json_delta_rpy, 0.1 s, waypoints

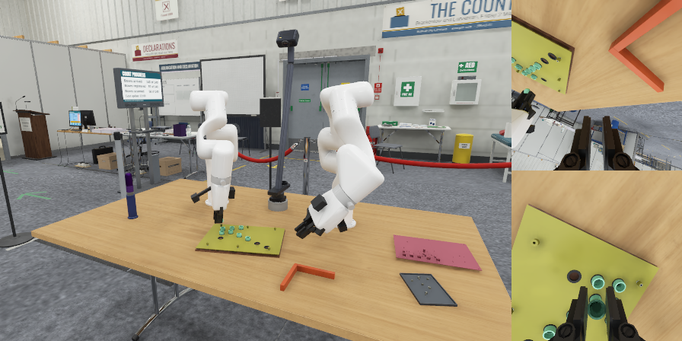R 428 -75 100, -8 -18 -98, -72 -67 18, 18. L 518 303 150, 14 -69 -71, 77 53 -35, 12. Camera 1371 569 547, -87 -44 -23, -45 89 -1

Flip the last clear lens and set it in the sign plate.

{"right": {"position": {"x": 8.5, "y": 15.2, "z": -32.5}, "rotation": {"roll": -16.9, "pitch": -25.5, "yaw": 8.8}, "grip": 0.11}, "left": {"position": {"x": -48.0, "y": 109.5, "z": -5.9}, "rotation": {"roll": 12.3, "pitch": -4.0, "yaw": -4.1}}}
